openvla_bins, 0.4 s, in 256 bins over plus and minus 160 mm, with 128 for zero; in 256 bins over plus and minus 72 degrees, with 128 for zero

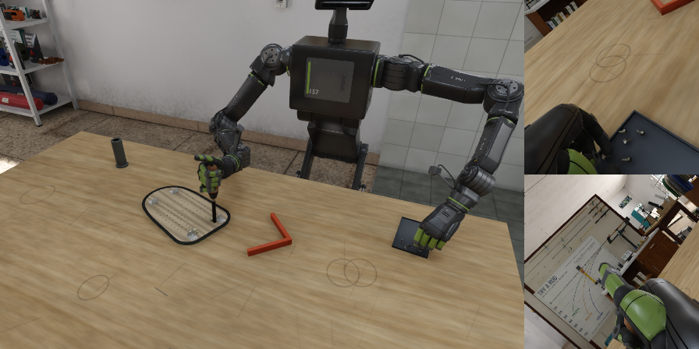R -122 20 955, 24 47 -85, -96 0 -27, 0, tips 66 95 80, 21 33 69, 6 29 61, -11 27 61, -29 44 74. L 447 194 1018, -9 77 63, 79 -33 52, 3, tips 18 -34 106, 18 -60 108, 6 -43 74, -10 -40 66, -21 -39 60. Base. Camera 728, 0 -84 -54

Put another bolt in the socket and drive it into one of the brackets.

128 128 128 128 128 128 0 128 128 128 128 128 128 128 128 128 128 128 128 128 128 128 128 128 128 128 128 128 7 128 128 128 128 128 128 128 128 128 128 128 128 128 128 128 128 128 128
